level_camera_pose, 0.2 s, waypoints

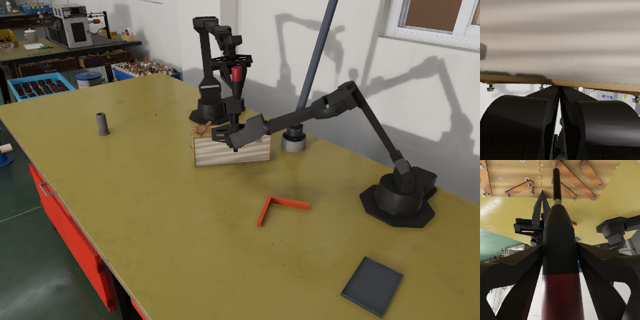R -6 382 1178, 24 68 -70, 95 -2 32, 35. L -22 529 1117, -8 31 95, -100 1 -9, 0. Camera 664, 0 50 86, 100 -1 0
R498596545524568430595498532035 L494632529492531595400501491000

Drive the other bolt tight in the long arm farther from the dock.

R498596545524568430595498532025
